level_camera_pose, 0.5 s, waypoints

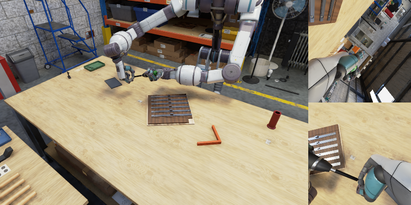R -166 703 1246, 63 61 48, -32 77 -56, 0, tips 23 50 133, 28 64 135, 9 54 84. L -48 546 1111, -43 -87 -26, 34 -42 84, 0, tips 85 -117 98, 31 -58 101, 7 -49 89. Base. Camera 844, -2 60 80, 100 3 0
R458676561563561548468577444000t500500500i500500500m500500500 L488636528457413474534458584000t500500500i500500500m500500500 B500500500

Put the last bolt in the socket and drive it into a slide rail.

R457676563t501503498i501498499 L488636528458413473535458584000t498499500i500500496m500498496
